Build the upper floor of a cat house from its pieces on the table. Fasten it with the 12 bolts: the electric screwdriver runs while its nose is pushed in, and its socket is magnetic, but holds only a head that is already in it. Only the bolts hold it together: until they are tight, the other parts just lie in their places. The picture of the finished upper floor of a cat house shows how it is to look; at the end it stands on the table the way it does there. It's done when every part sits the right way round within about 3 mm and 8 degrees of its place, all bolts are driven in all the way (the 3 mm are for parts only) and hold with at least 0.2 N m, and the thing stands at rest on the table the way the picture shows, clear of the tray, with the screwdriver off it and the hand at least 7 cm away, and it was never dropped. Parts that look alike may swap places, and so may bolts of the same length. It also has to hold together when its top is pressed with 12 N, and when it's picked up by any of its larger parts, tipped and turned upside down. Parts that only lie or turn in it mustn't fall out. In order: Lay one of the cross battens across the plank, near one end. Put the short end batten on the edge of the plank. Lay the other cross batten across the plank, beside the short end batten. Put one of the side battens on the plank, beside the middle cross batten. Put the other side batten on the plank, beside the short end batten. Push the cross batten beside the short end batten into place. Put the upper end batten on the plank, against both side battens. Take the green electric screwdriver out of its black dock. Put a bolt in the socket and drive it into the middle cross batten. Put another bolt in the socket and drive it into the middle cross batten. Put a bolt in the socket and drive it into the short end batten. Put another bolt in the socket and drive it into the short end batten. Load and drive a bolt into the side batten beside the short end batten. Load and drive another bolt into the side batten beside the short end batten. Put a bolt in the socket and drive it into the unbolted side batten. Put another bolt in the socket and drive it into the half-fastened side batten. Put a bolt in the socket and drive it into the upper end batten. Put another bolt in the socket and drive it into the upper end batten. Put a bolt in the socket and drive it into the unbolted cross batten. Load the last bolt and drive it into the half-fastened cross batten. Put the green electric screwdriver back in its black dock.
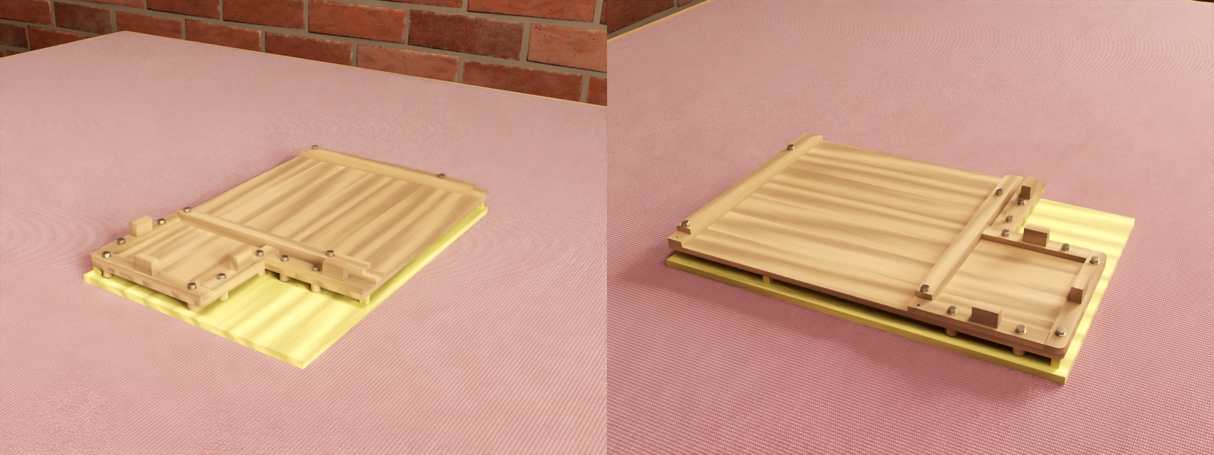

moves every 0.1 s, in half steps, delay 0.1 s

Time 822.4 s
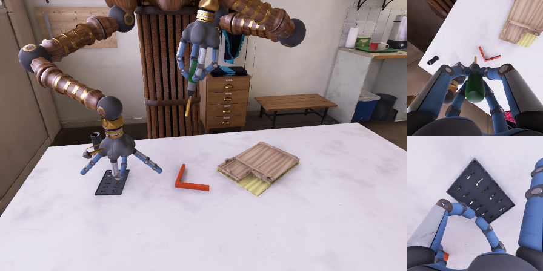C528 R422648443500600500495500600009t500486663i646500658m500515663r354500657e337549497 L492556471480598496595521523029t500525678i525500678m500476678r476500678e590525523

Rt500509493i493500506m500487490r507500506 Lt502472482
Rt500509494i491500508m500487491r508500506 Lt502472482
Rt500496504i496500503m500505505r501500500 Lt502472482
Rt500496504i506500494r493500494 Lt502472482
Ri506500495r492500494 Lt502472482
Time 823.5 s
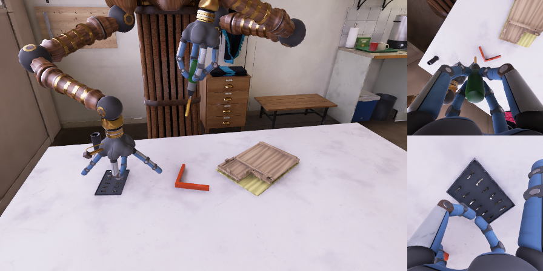C528 R422648443500600500495500600005t500488663i642500661m500512663r355500658e337549497 L492556471480598496595521523029t500525678i525500678m500476678r476500678e590525523

Lt502472483
Ri502500498 Lt502472483i459500471
Lt502472482
Lt502472482
Lt502472482i458500470
Lt502472482
Lt502472482i459500471
Lt502472482
Lt502472482
Lt502472482
Lt502472482
Lt502472482
Lt502472482
Lt502472482
Lt502472482m500538473
Lt502472482
Lt502472482i458499470
Lt502472482
Lt502472482
Lt502472482i458500470
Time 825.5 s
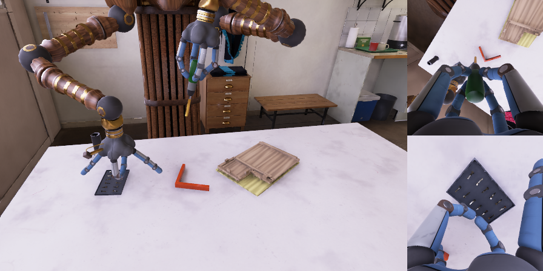C528 R422648443500600500495500600005t500488663i644500659m500512663r354500657e337549497 L492556471480598496595521523029t500525678i525500678m500476678r476500678e590525523

Lt502472482
Lt502472482
Lt502472482
Lt502472482
Lt502472482
Lt502472482
Lt502472482
Lt502472482
Lt502472482
Lt502472482
Lt502472482
Lt502472482
Lt502472482
Lt502472482
Lt502472482
Lt502472482m501538473
Lt502472482
Lt502472482i459500471
Lt502472482
Lt502472482
Lt502472482r536502475
Lt502472482
Lt502472482
Lt502472482i458500470
Lt502472482
Lt502472482i459500471
Lt502472482
Lt502472482
Lt502472482i458500470
Lt502472482
Lt502472482i459500471
Lt502472482
Lt502472482
Lt502472482i458500470
Lt502472482m500538473
Lt502472482i459499471
Lt502472482
Lt502472482i458500470
Lt502472482
Lt502472482
Lt502472482
Lt502472482
Lt502472482
Lt502472482
Lt502472482
Lt502472482
Lt502472482
Lt502472482
Lt502472482
Lt502472482
Lt502472482
Lt502472482
Lt502472482
Lt502472482
Lt502472482
Lt502472482
Lt502472482
Lt502472482m501538473
Lt502472482
Lt502472482
Lt502472482i459500471
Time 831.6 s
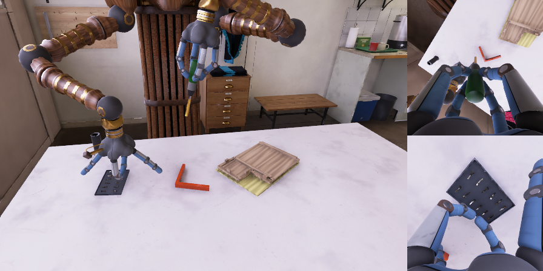C528 R422648443500600500495500600005t500488663i644500659m500512663r354500657e337549497 L492556471480598496595521523029t500525678i525500678m500476678r476500678e590525523

Lt503472482
Lt503472482
Lt503472482
Lt503472482
Lt503472482
Lt503472482
Lt503472482
Lt503472482
Lt503472482
Lt503472482
Lt503472482
Lt503472482
Lt503472482
Lt503472482
Lt503472482
R500498502500498500500 Lt503472482
R498502502 Lt503472482
R494506503500496500500 Lt503472482
R494508505 Lt503472482
R496508504500496500500 Lt503472482
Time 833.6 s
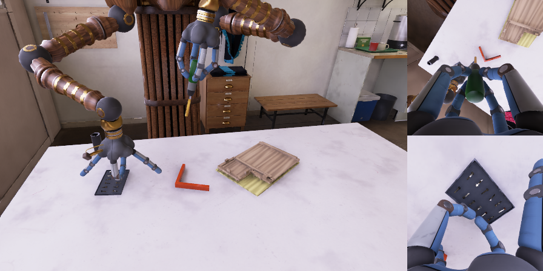C528 R421650443500600500493500600005t500488663i644500659m500512663r354500657e337549497 L492556471480598496595521523029t500525678i525500678m500476678r476500678e590525523

R496508502 Lt503472482
R498508502500498500500 Lt503472482
R498510502500498500500 Lt503472482m500538473
R500510502 Lt503472482
R500508504 Lt503472482i458499470
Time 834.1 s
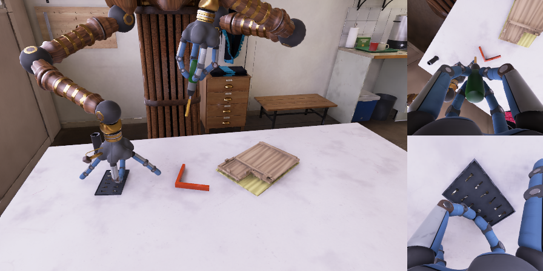C528 R420652443500600501490499600005t500488663i644500659m500512663r354500657e337551497 L492556471480598496595521523029t500525678i525500678m500476678r476500678e590525523

R500506504 Lt503472482
R500506504 Lt503472482
R500504504 Lt503472482i458500470
R500502502 Lt503472482
R502502502 Lt503472482
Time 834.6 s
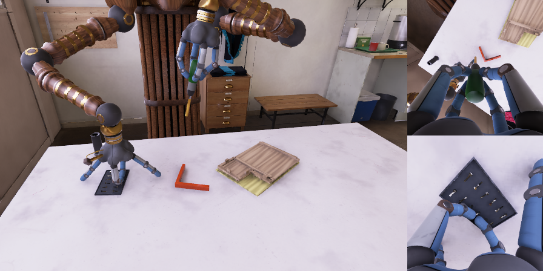C528 R420655443500600501490499600005t500488663i644500659m500512663r354500657e337552498 L492556471480598496595521523029t500525678i525500678m500476678r476500678e590525523

R502504502 Lt503472482
Lt503472482
R500498502t500499501 Lt503472482
Lt503472482
Rt500498501 Lt503472482
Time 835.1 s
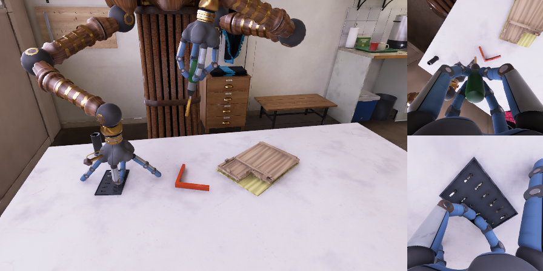C528 R420655443500600501490499600004t500489662i644500659m500512662r354500657e337552498 L492556471480598496595521523029t500525678i525500678m500476678r476500678e590525523

Rm500501501 Lt503472482
Lt503472482
Rt500499501 Lt503472482
Lt503472482
Lt503472482
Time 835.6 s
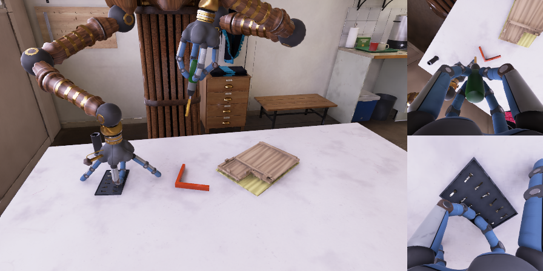C528 R420655443500600501490499600005t500488663i644500659m500512663r354500657e337552498 L492556471480598496595521523029t500525678i525500678m500476678r476500678e590525523

R500498504498498500500 Lt503472482
Rm500502501 Lt503472482
Rt500499501 Lt503472482
Rt500500501 Lt503472482
Rm500501501 Lt503472482
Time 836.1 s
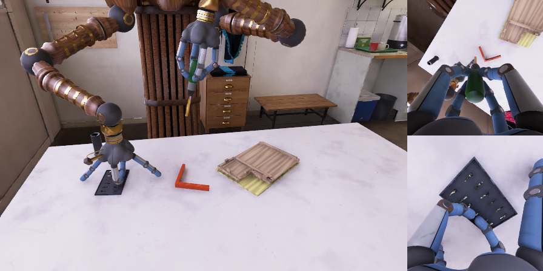C528 R420655443500600500489500599006t500487663i644500659m500513663r354500657e337552498 L492556471480598496595521523029t500525678i525500678m500476678r476500678e590525523

Lt503472482
Lt503472483
R502500502 Lt503472483
R502502502 Lt503472482m501538473
Rt500503500i502500498m500497500 Lt503472482
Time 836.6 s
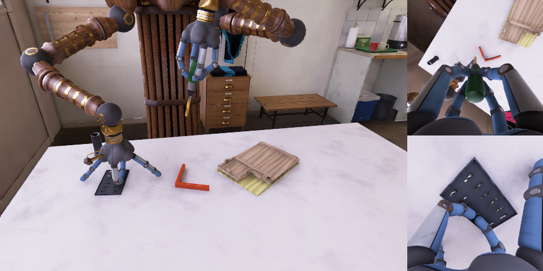C528 R420655443500600500489500599006t500488663i644500659m500513663r354500657e337552498 L492556471480598496595521523029t500525678i525500678m500476678r476500678e590525523

Rt500505500m500495500 Lt503472483i458500471r536501476
Rt500505500m500495500 Lt503472483i459500471
R500502502t500500499m500499500 Lt503472483
Rt500502498i501500499m500496497r502500502 Lt503472483
Rt500504497i498500502m500493495r507500506 Lt503472483
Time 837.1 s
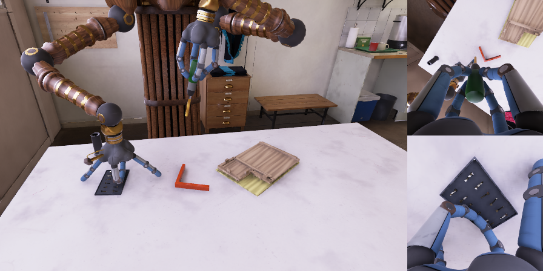C528 R420655443500600500489500599000t500492662i643500660m500509663r354500658e337552498 L492556471480598496595521523029t500525678i525500678m500476678r476500678e590525523

Rt500506497i494500505m500492495r508500506 Lt503472483
Ri491500507r508500506 Lt503472483
Ri491500506r508500506 Lt503472483r536502476
Ri494500504r508500505 Lt503472483
Ri495500503r508500505 Lt503472483
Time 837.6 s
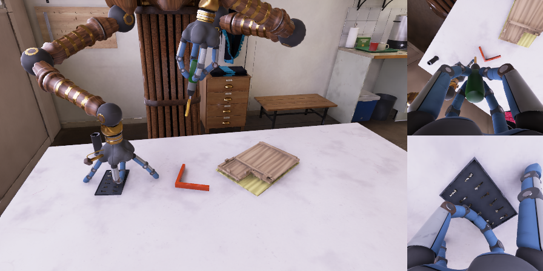C528 R420655443500600500489500599000t500493662i634500668m500508662r365500666e337552498 L492556471480598496595521523029t500525678i525500678m500476678r476500678e590525523

R502502504m500492494r508500505 Lt503472483
Ri497500502r508500505 Lt503472483
Rr508500505 Lt503472483
Rt500502498i499500500m500496497r508500505 Lt503472483
R500502502i501500499 Lt503472483
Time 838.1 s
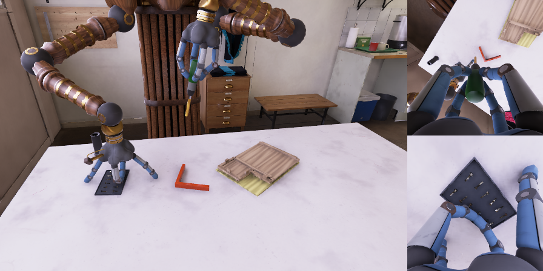C528 R420655443499600500489500599000t500494662i631500669m500508662r367500667e337552498 L492556471480598496595521523029t500525678i525500678m500476678r476500678e590525523

R500500502 Lt503472483
R500494504 Lt503472483
R500486504t500502499i502500499 Lt503472483
R500478504i504500497m500497498r504500502 Lt503472483
R500474504t500501499i507500495r499500500 Lt503472483
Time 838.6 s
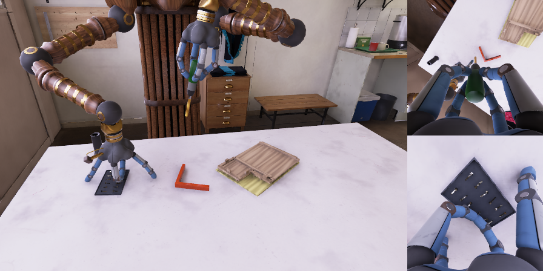C528 R420653443500600500489500599000t500493662i629500671m500508662r374500671e336551498 L492556471480598496595521523029t500525678i525500678m500476678r476500678e590525523

R500476502r497500499 Lt503472483
R500482502i506500495r496500498 Lt503472483
R500490502i505500496r497500498 Lt503472483
Ri505500496 Lt503472483i459499471
Rr498500498 Lt503472483
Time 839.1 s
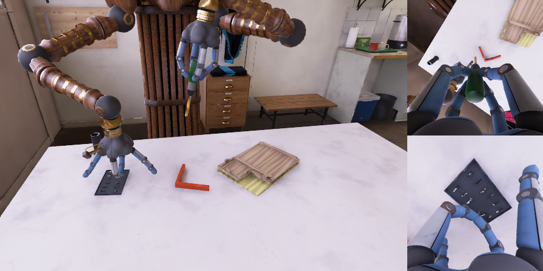C528 R420648444500600500489500599000t500493662i632500669m500507662r370500670e335549498 L492556471480598496595521523029t500525678i525500678m500476678r476500678e590525523

Rm500498499r498500499 Lt503472483
Ri505500496r498500499 Lt503472483i458499471
Lt503472483
Ri505500496 Lt503472483m500538474
Lt503472483i459499471
Ri505500496 Lt503472483
Lt503472482i458500470
Lt503472483
Lt503472482
Lt503472483i458499471
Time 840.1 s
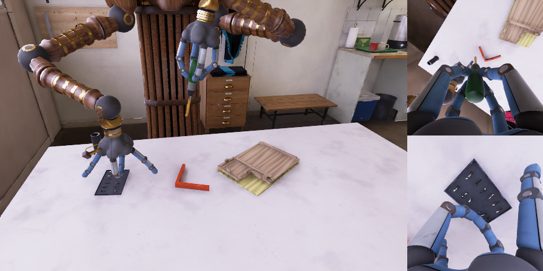C528 R420648444500600500489500599000t500493662i634500668m500507662r368500668e335549498 L492556471480598496595521523029t500525678i525500678m500476678r476500678e590525523

Rr499500499 Lt503472483
Lt503472483
Lt503472483
Lt503472483
Lt503472483
Lt503472483
Lt503472483
Lt503472483
Lt503472483
Lt503472483
Lt503472483i459500471
Lt503472483
Lt503472483r535502476
Lt503472483
Lt503472483
Lt503472482i458500470
Lt503472482
Lt503472483i458500471
Lt503472483i459500471
Lt503472483
Lt503472483
Rm500498498 Lt503472482i458500470
Lt503472482
Lt503472483i459500471
Rt500501500 Lt503472482
Lt503472483
Lt503472482i458500470
Lt503472482
Lt503472483i459500471
Lt503472482
R504494502 Lt503472483
R512484503 L504496504t503472482i458500470
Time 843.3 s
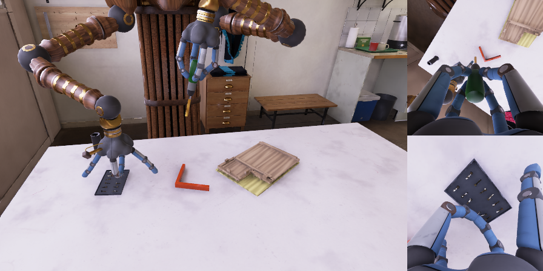C528 R420648444500600500489500599000t500494662i634500668m500507662r367500667e335549498 L492556471480598496595521523029t500525678i525500678m500476678r476500678e590525523

R523472508 Lt503472482
R534460515 L504494504t503472483i459500471e504488502
R542448520502502500500e520480480 Lt503472482e504480504
R550438521504508498500 L502494502t503472483
R550436519507518493500 Lt503472482i458500470
